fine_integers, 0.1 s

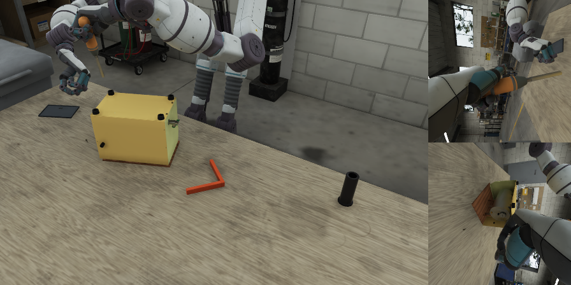R 781 -205 185, 78 14 -61, -18 98 0, 0, tips 24 50 134, 28 64 135, 9 55 88. L 873 -20 440, 71 -33 -62, 24 95 -22, 0, tips 85 -117 98, 31 -39 87, 7 -40 73. Base. Camera 1609 870 856, -71 -39 -58, -48 88 0
78114,-20516,18457,-2018,22163,970,0,2450,5021,13356,2833,6382,13498,865,5465,8825,87298,-1953,43983,1618,22612,-3833,0,8545,-11711,9798,3096,-3946,8736,702,-4030,7282,0,0,0

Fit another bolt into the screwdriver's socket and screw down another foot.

78100,-20539,18480,-2014,22157,956,52,2483,5311,13216,2858,6253,13442,866,5470,8760,85900,3087,43959,1922,22218,-3522,0,8371,-11756,9878,3150,-3985,8081,682,-4569,6947,-3,10,0
